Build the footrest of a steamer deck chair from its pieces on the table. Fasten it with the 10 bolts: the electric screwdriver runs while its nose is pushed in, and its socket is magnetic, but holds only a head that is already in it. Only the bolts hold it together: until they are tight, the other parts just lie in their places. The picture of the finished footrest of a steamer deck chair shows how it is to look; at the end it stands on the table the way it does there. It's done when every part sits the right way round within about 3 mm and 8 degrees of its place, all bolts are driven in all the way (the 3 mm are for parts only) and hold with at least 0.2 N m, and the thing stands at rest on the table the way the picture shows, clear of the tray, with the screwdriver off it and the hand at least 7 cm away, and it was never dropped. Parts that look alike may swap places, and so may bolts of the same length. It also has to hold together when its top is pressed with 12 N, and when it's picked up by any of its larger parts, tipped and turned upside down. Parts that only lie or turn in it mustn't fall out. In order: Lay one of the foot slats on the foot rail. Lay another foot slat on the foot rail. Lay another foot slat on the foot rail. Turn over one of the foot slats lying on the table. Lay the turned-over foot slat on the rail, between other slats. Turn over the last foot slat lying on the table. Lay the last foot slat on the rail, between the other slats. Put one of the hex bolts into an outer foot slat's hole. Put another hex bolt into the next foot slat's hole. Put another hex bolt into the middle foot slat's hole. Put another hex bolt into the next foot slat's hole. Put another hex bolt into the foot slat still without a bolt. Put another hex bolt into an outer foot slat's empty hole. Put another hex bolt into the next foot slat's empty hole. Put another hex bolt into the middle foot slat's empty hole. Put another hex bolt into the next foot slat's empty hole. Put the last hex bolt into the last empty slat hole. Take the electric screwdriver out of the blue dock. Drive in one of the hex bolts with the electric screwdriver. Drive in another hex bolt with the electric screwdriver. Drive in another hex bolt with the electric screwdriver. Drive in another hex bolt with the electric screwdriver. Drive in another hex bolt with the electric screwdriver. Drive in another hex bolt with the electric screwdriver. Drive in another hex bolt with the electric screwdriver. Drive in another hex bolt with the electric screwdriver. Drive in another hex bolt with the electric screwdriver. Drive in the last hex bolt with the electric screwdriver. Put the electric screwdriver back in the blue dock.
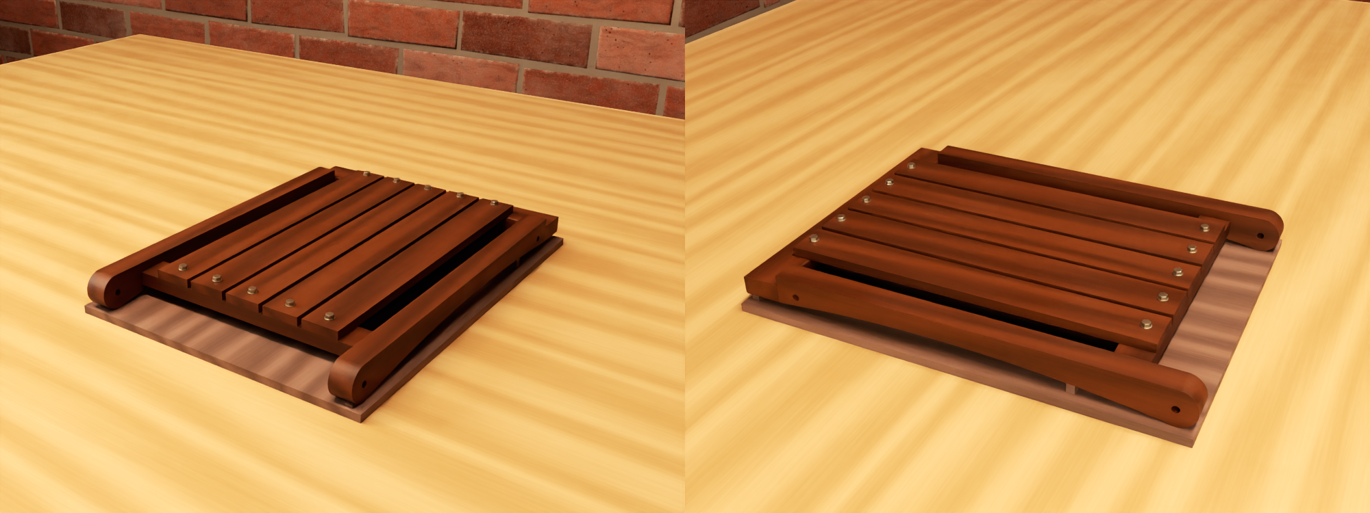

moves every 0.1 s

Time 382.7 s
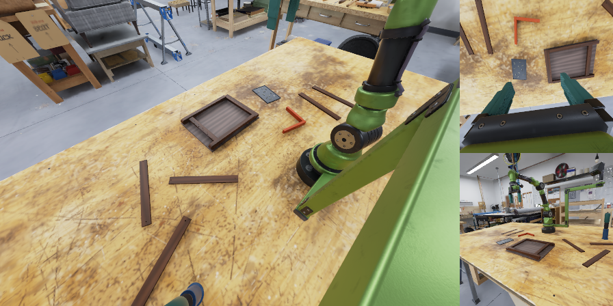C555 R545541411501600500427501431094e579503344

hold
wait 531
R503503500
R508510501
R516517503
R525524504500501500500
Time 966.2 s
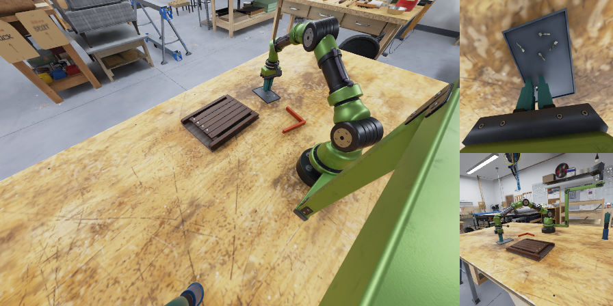C555 R558630458500600500409500460012e570540388

R500501500
hold
hold
hold
R501501500500500500497
hold
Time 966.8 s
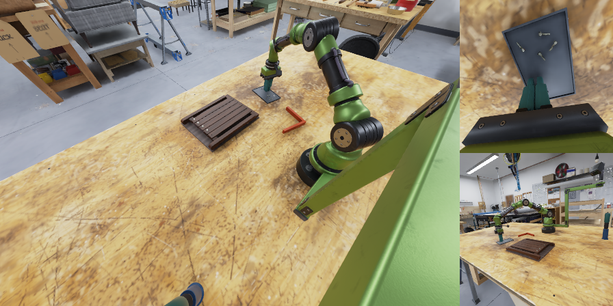C555 R558630458500600500409500460006e570540388

hold
R500501500500500500507
hold
hold
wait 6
R500496500
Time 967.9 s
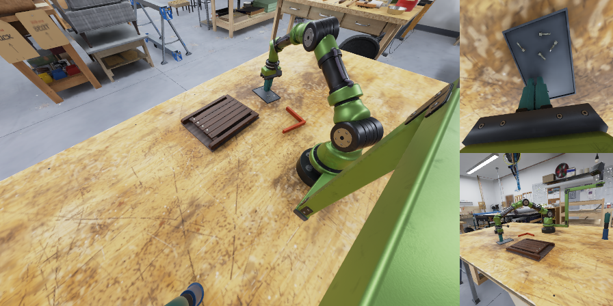C555 R558630458500600500409500460006e570540388

R500488500
R496478497500496500500
R491471491500491500500
R484472481500485500500
R477478470500480500500
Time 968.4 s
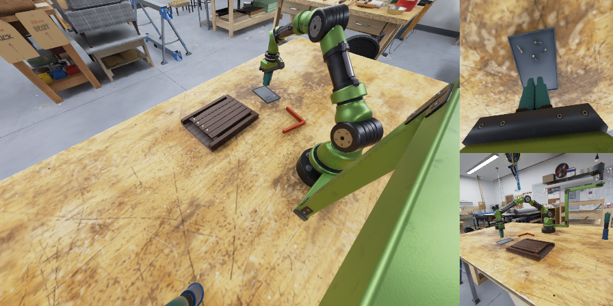C555 R554618452500600501416500445006e570533383

R471486463500476500500
R468493461499474500500
R469497461499473499500
R470498460500472500500
R469499461500471500500
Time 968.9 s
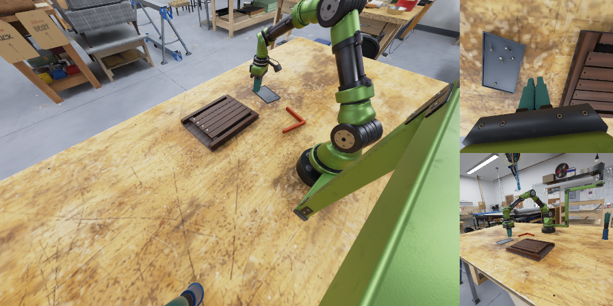C555 R537615431500600501453501412006e567521371

R469500461499471500500
R469500461499471500500
R470499461500470500500
R470498461500470500500
R470497462500471500500
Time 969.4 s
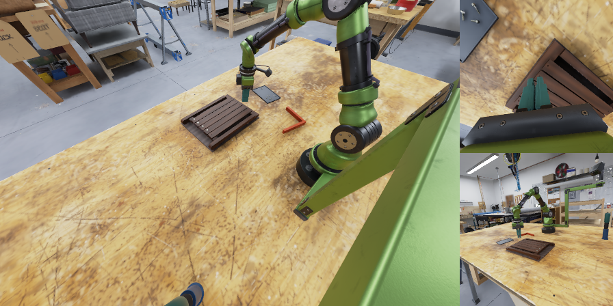C555 R520615411500600500506500400006e564516363

R469497462500472500500
R468498461499472500500
R468498461499473500500
R468499461500475500500
R469501462500478501500
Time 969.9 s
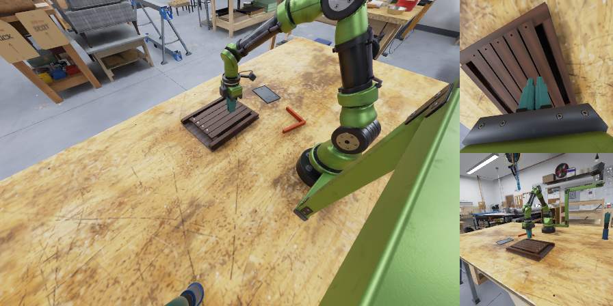C555 R503614390500600500553500415006e560514357

R471505465499481501500
R477509473499486500500
R484514482500490500500
R491517489
R497516495500498500500
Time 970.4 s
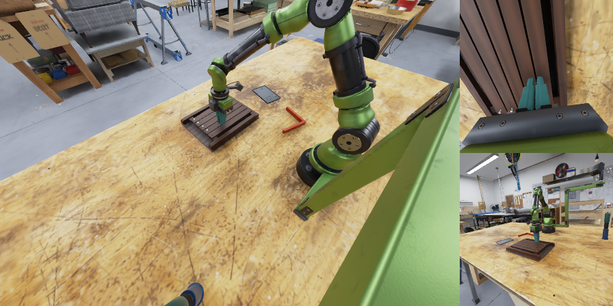C555 R494619380500600500568500427006e553517356

R499511499
R500507501
hold
hold
R500501500
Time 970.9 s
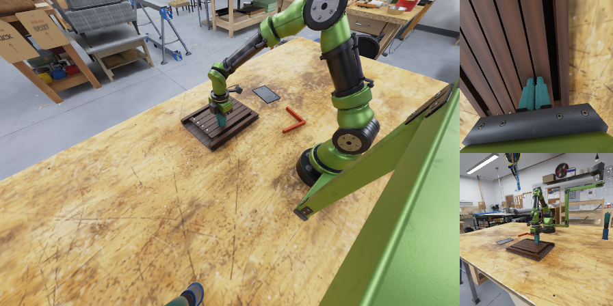C555 R494623379500600500569500427006e552519357

hold
R500500500
hold
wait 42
R500500500500495500500
R500501501500491500514
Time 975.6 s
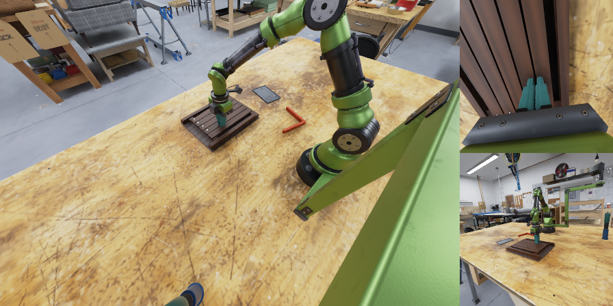C555 R494623379500600500570500429006e552519357

R500501501500492500506
hold
hold
hold
hold
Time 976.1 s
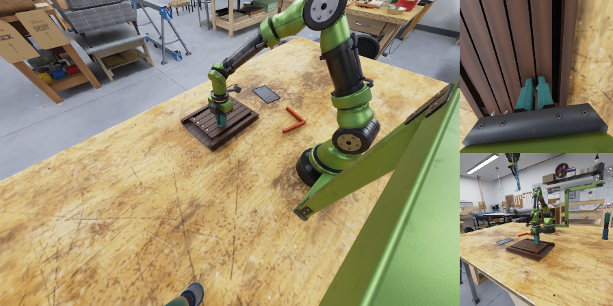C555 R494623380500600500575500434012e552519358

R499500499
R497500497500503500500
R495500494500505500500
R493501493500506500500
R493501493500506500500
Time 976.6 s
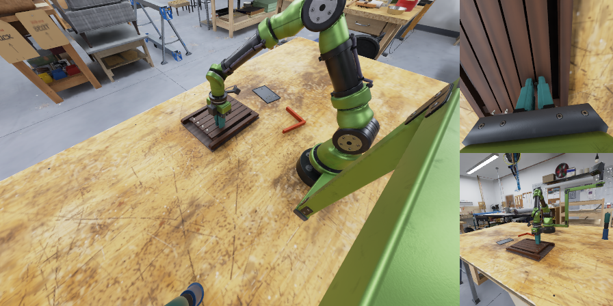C555 R492623378500600500571500430012e551519357

R496501495500504500500
hold
R500500500
R500500500500500500488
hold
hold
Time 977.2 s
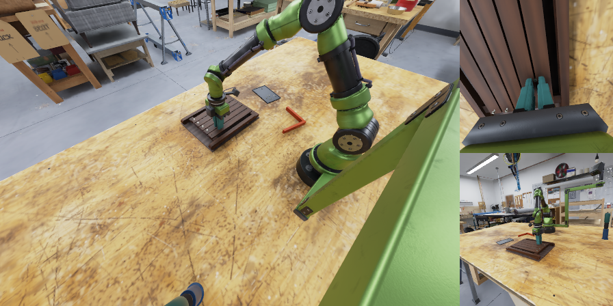C555 R491623376500600500569500427010e550520356

hold
R500501500
hold
hold
hold
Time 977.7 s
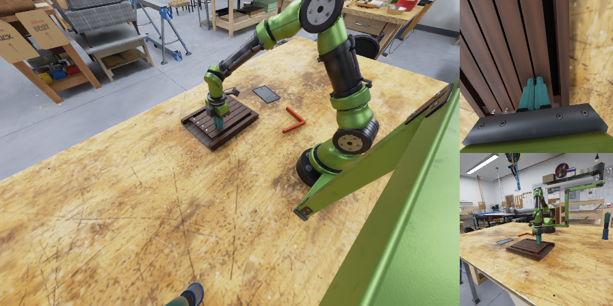C555 R491623376500600500569500427005e550520356

hold
hold
hold
hold
hold
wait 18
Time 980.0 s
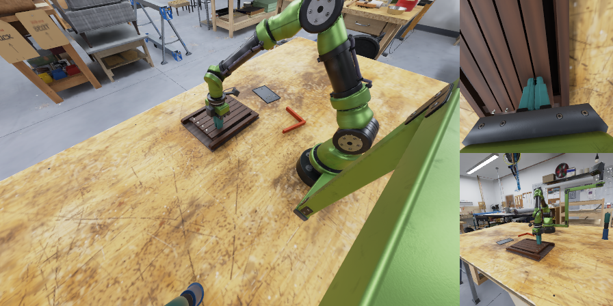C555 R491623376500600500569500427005e550520356

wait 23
R499500499
R497500497
R494498494
R492496492
R489494490
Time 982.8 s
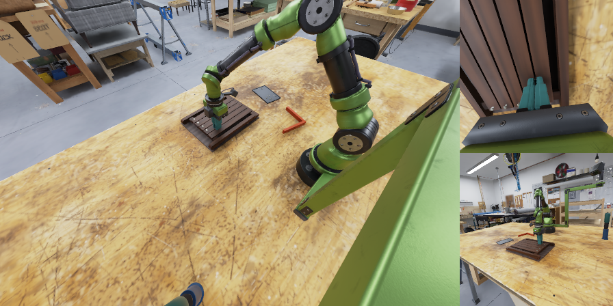C555 R488623374500600500569500427005e549520355

R488493488
R489493489
R489492490
R491493490
R493494489
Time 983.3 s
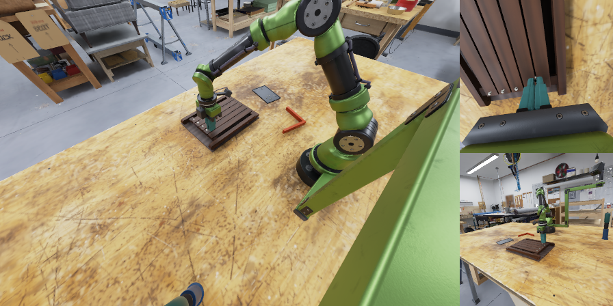C555 R483619369500600500569500427005e546520352

R496497489
R499501488499500501500
R501503489
R501504493499500500500
R501503496
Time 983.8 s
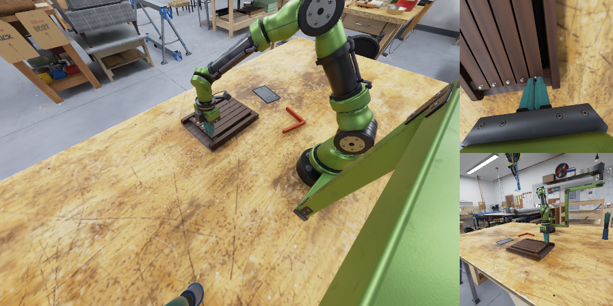C555 R482619363499600499569500427005e546519351

hold
hold
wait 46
R499501500
R499502500
R500502500
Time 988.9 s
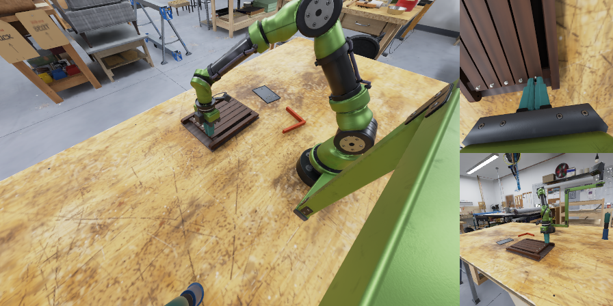C555 R482620363500600499569499427005e546520351

hold
R501500500
R501500500
hold
R500501499
hold
R499501500
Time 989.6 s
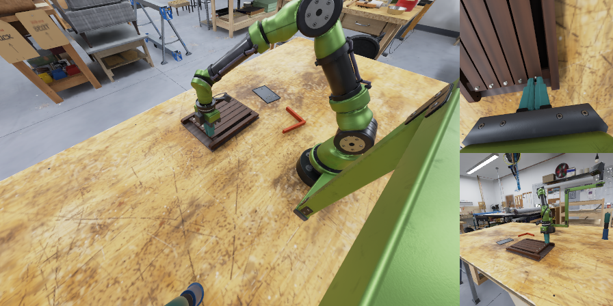C555 R482620363500600499569500427005e546520351

R499501501
R500502501
R500502500
R500503500
R500504500
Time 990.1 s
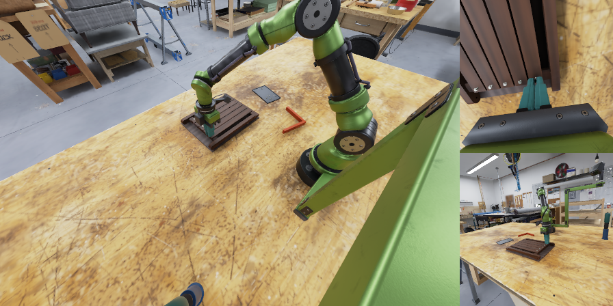C555 R482621363500600499569499427005e545520351

hold
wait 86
R500500500500500500514
R500500500500500500507
hold
hold
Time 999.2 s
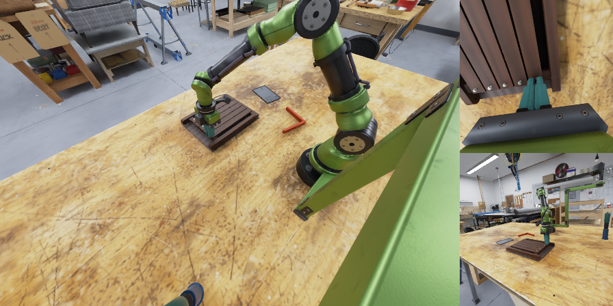C555 R482622363500600499569499427009e545520351

hold
hold
R501496501
R503488503500501500500
R511484510500504500500
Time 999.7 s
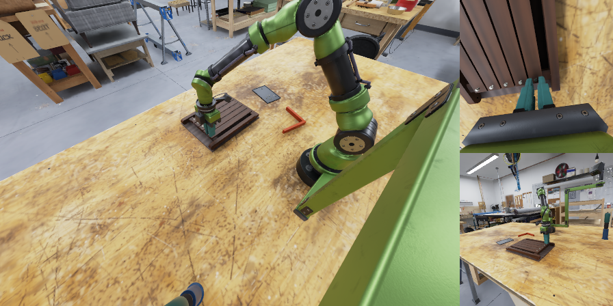C555 R482621363500600499568499427012e546519351

R522487521500509500500
R530492531500513500500
R535496537500517500500
R538499539500519500500
R540502538500521500500
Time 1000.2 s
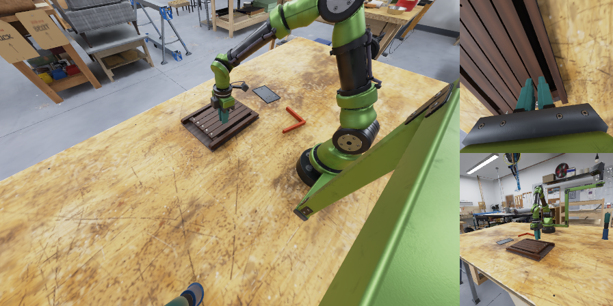C555 R496616377499600499551500414012e557514353

R540502538500523499500
R540501539500524499500
R539500540500525500500
R539501539500525500500
R540502539501525499500
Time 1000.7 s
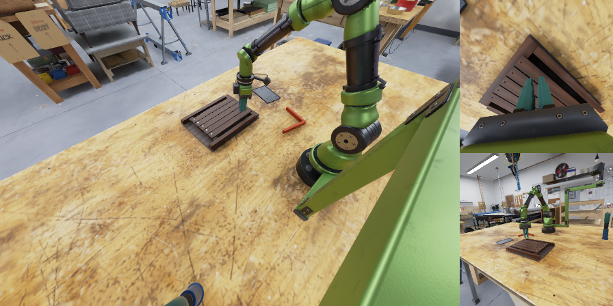C555 R518616398499600499510499400012e565512357

R540502538501526499500
R539502538500526499500
R539502538500525500500
R539502539500524500500
R539502539500524500500
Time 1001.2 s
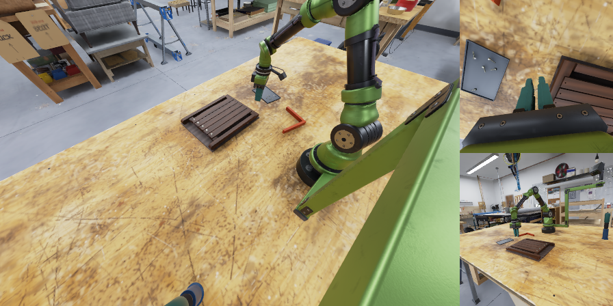C555 R541617420499600500459499409012e570514364

R539501539500523499500
R539502539500521499500
R536504536501519500500
R533508533501516500500
R526512526500512499500
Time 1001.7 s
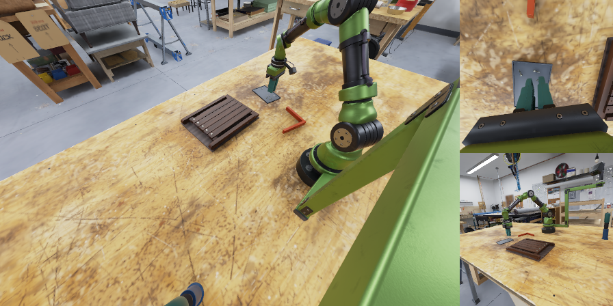C555 R559619438500600500430500428012e574521374

R517517518500509500500
R509519511501506500500
R504517506
R500511502
R499505500
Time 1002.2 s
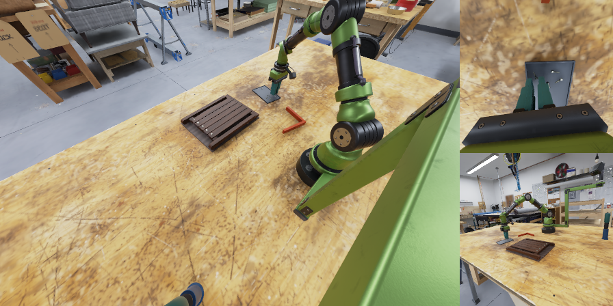C555 R566627445500600500422500437012e575528381

hold
hold
hold
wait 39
R500501500500498500500
R500503500500495500500
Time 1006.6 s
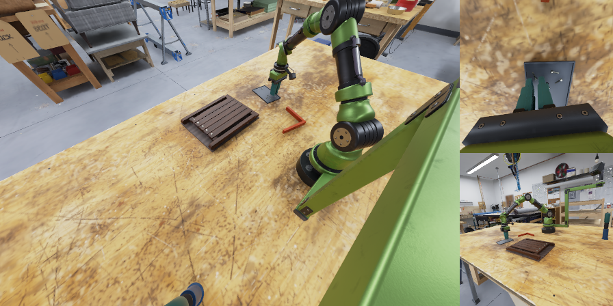C555 R566628445500600500423500437012e575528381

R500505500500494500500
R500506500500496500500
R500505499
hold
hold
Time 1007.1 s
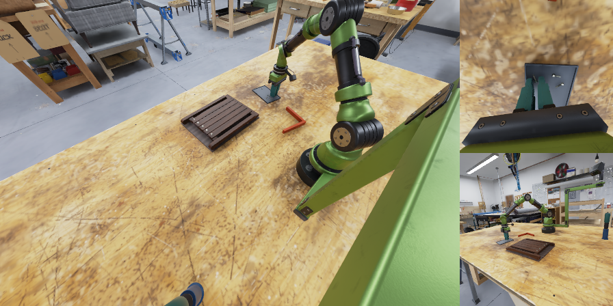C555 R566630445500600500427500432012e575529381

R500500501500500500495
R500500500
hold
R499500500
hold
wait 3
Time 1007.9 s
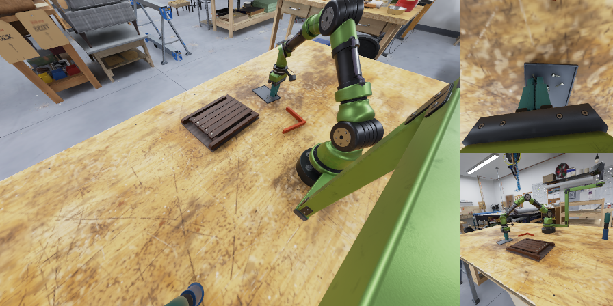C555 R566630445500600500427500432007e575529381

hold
R500500500500500500497
hold
hold
R500500500500500500507
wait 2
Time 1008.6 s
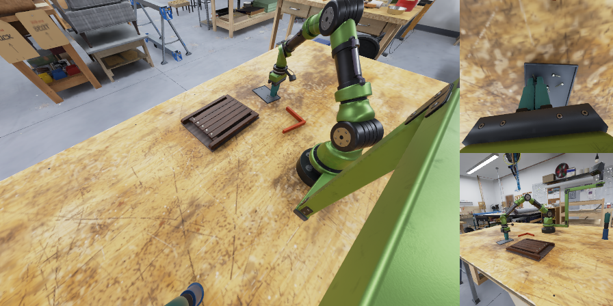C555 R566630445500600500427500432006e575529381

hold
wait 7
R500499500
R500491500
R499481499500498500500
R490472495500492500500
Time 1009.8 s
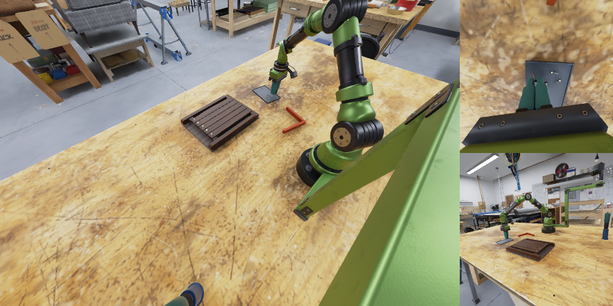C555 R565625445500600501429501430006e575527380

R479470490499486500500
R465476484499481500500
R456484480500477500500
R451492478500473500500
R450497478500471500500
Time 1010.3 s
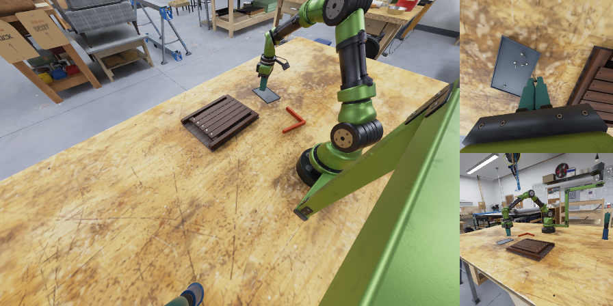C555 R544616435500600500463500407006e571521373

R449499478500471500500
R448499478500470500500
R449499478500470500500
R450499477500470501500
R450498477500472501500
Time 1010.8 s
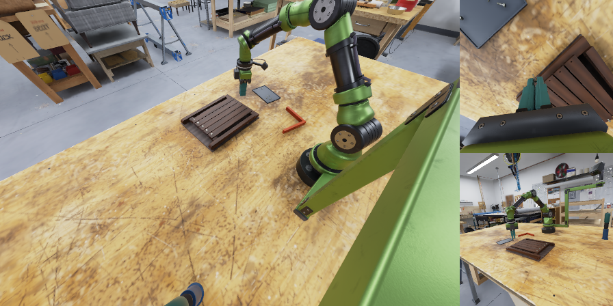C555 R517615424500600500517500401006e562522370

R451499477500474500500
R453502479500477500500
R458505481500481500500
R467511485500486501500
R478515491500491501500
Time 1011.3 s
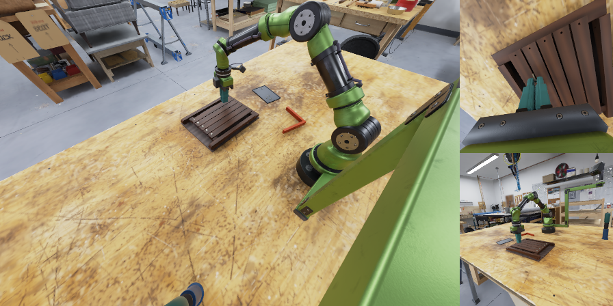C555 R495618414500600500550500413006e552528369

R489516496
R496513498500499500500
R500509500
hold
R501501500
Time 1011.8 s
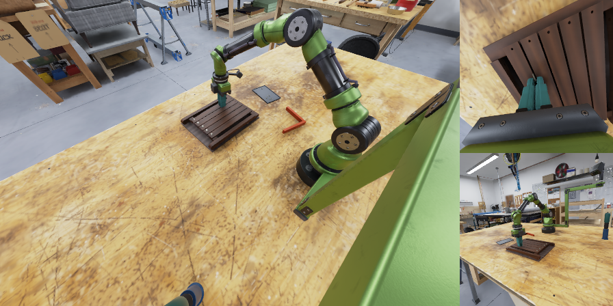C555 R494623413500600500552500414006e549532371

R501500500
R501500500
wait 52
R500500499500500500514
R500500499500500500506
R500500500
hold
hold
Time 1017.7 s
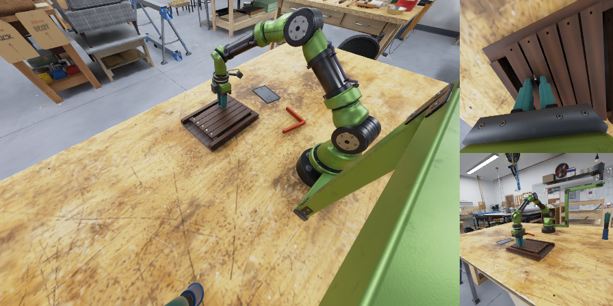C555 R494623413500600500552500414017e549531371

hold
R501500500500498500500
R502501501500492500500
R503501502500488500500
R504502502500486500500
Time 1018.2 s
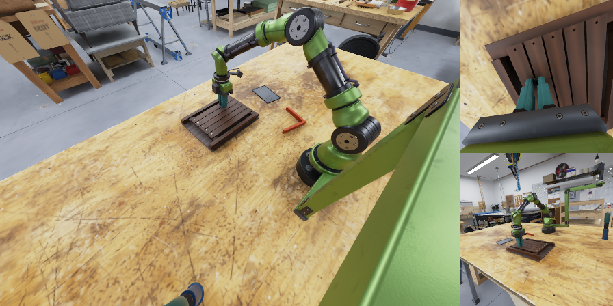C555 R495623414500600500562500421012e550531371

R503501501500488500500
R502500500500493500500
hold
hold
R500500500500500500488
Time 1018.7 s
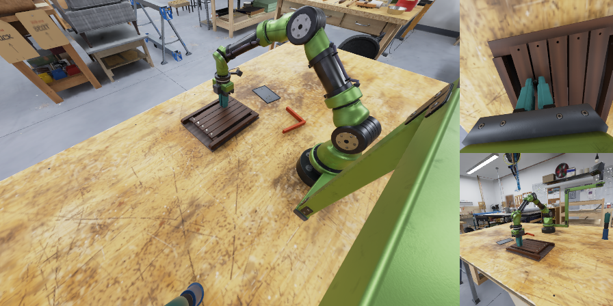C555 R496623414500600500569500427012e551531372

hold
hold
R500501500
hold
hold
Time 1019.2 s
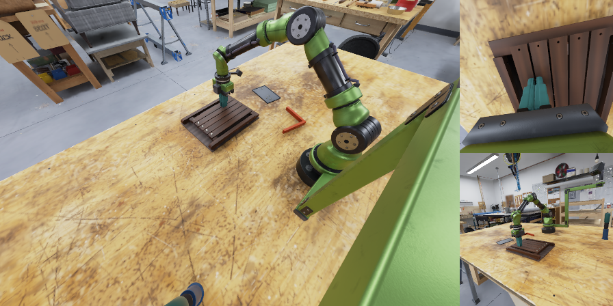C555 R496623414500600500569500427005e551531372

hold
hold
hold
hold
hold
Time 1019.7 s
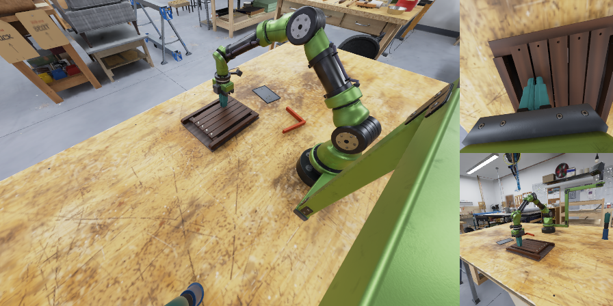C555 R496623414500600500569500427005e551531372

hold
hold
hold
hold
hold
hold
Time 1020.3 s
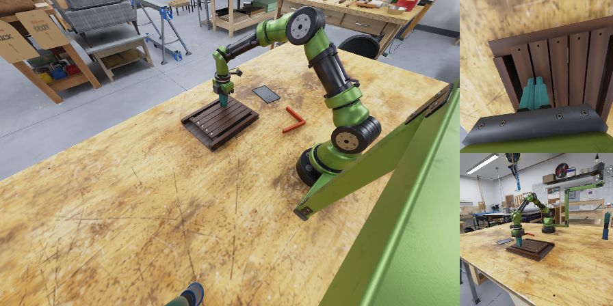C555 R496623414500600500569500427005e551531372

hold
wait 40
R502500501
R504499503
R508497506
R510495508
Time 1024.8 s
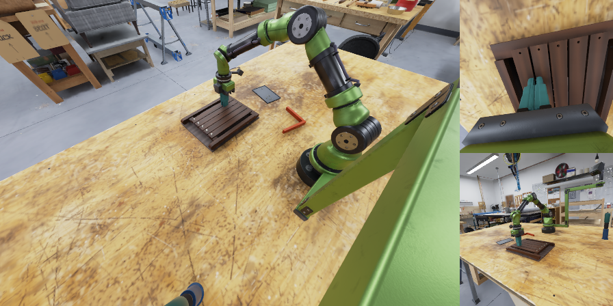C555 R497623415500600500569500427005e552531372

R512494510
R512493511
R511493510
R510493510
R509494511
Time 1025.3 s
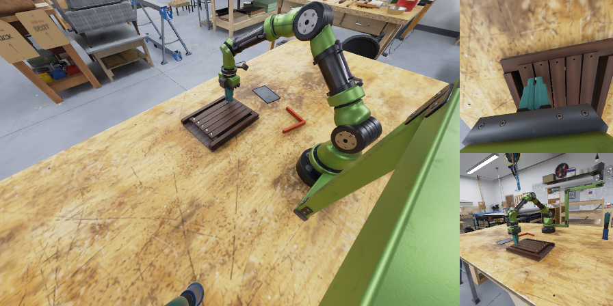C555 R503620421500600500569500427005e556529374

R506495513
R503498513
R500501513499500501500
R499503510
R498503506
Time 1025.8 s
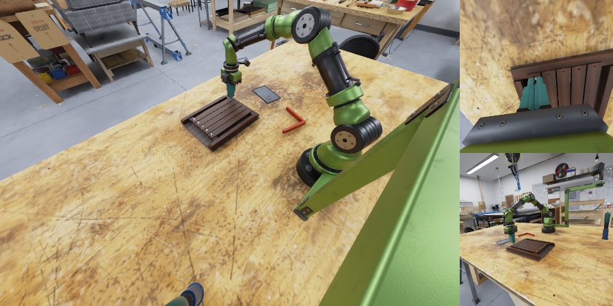C555 R505619427499600499569500427005e556532377

hold
hold
hold
hold
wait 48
R501501501
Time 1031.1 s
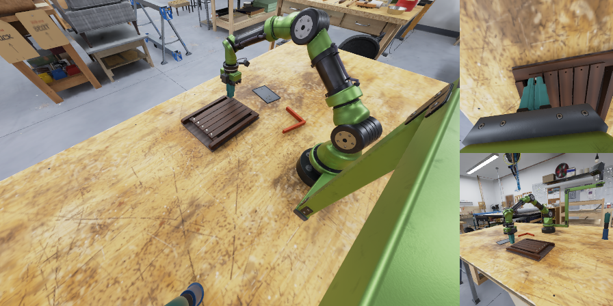C555 R504619427499600499569500427005e556533377

R501502501
R501503500
hold
R501501500
hold
